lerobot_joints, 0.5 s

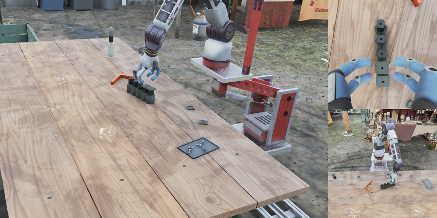R joints -21 35 107 -22 42 -157, 810 134 866, 5 -24 -97, -97 -25 1, 47, tips 18 -31 131, 18 31 131, -18 31 130, -18 -31 130. Torso joints 380. Base. Camera 1541 1689 1544, -43 -79 -44, -89 45 7
{"j1.pos": -21.2, "j2.pos": 35.4, "j3.pos": 106.9, "j4.pos": -21.6, "j5.pos": 41.9, "j6.pos": -157.0, "grip.pos": 37, "thumb_x.pos": 18.4, "thumb_y.pos": -31.4, "thumb_z.pos": 130.8, "index_x.pos": 18.4, "index_y.pos": 31.1, "index_z.pos": 130.7, "middle_x.pos": -18.4, "middle_y.pos": 31.3, "middle_z.pos": 130.5, "ring_x.pos": -18.4, "ring_y.pos": -31.3, "ring_z.pos": 130.0, "t1.pos": 380.0, "forward.pos": 0.0, "left.pos": 0.0, "turn_left.pos": 0.0}

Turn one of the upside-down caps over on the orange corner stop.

{"j1.pos": -28.9, "j2.pos": 34.2, "j3.pos": 109.4, "j4.pos": -22.6, "j5.pos": 45.5, "j6.pos": -141.2, "grip.pos": 37, "thumb_x.pos": 18.4, "thumb_y.pos": -31.4, "thumb_z.pos": 130.9, "index_x.pos": 18.4, "index_y.pos": 31.2, "index_z.pos": 130.6, "middle_x.pos": -18.4, "middle_y.pos": 31.6, "middle_z.pos": 130.5, "ring_x.pos": -18.4, "ring_y.pos": -31.7, "ring_z.pos": 129.8, "t1.pos": 380.0, "forward.pos": 0.0, "left.pos": -0.2, "turn_left.pos": 0.0}
